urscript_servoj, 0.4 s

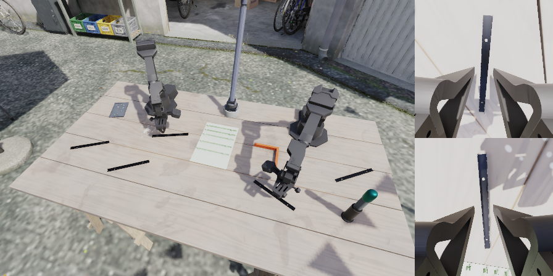R joints 30 -3 130 0 54 -80, 304 -327 810, -1 0 -100, -94 -34 1, 27. L joints 15 30 80 0 69 -102, 527 343 806, 0 0 -100, 89 -45 0, 27. Camera 1066 196 1683, -64 -22 -73, -29 96 -3
servoj([0.5273, -0.0568, 2.2607, 0.0031, 0.9460, -1.3902]) # right
rq_move(151) # right
servoj([0.2661, 0.5323, 1.4000, -0.0036, 1.2096, -1.7729]) # left
rq_move(151) # left

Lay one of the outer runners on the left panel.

servoj([0.2655, 0.5729, 1.4152, -0.0040, 1.1569, -1.7724]) # left
